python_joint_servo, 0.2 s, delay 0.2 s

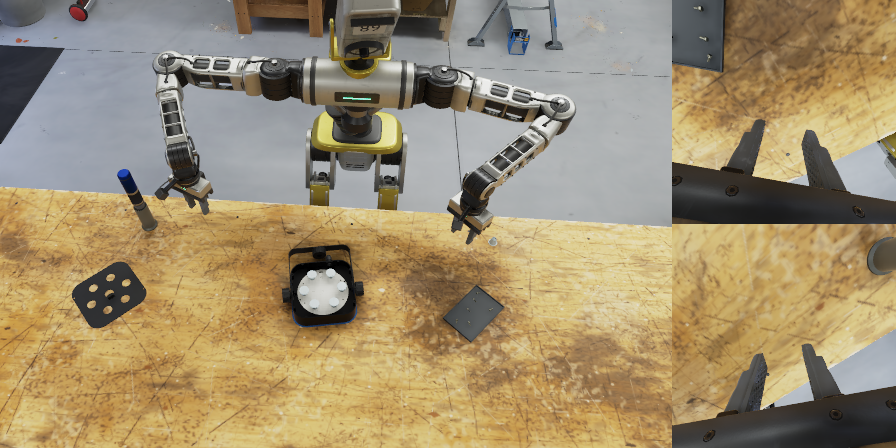R joints 89 98 -101 118 -95 79 -135, 300 -439 111, 0 1 -100, -42 -91 -1, 40. L joints 90 77 -102 124 -97 80 3, 340 311 111, 0 0 -100, -71 -71 0, 42. Torso joints 383. Base. Camera 1158 27 1245, -59 -5 -81, -8 100 0
right.servo_j([1.555, 1.714, -1.759, 2.062, -1.661, 1.386, -2.348])
right.gripper.move(0.040)
left.servo_j([1.571, 1.349, -1.784, 2.172, -1.696, 1.392, 0.049])
left.gripper.move(0.042)
torso.move(0.383)
base.move(0.000, 0.000, 0.000)

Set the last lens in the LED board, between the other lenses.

left.servo_j([1.501, 1.620, -1.801, 2.144, -1.737, 1.321, -0.240])
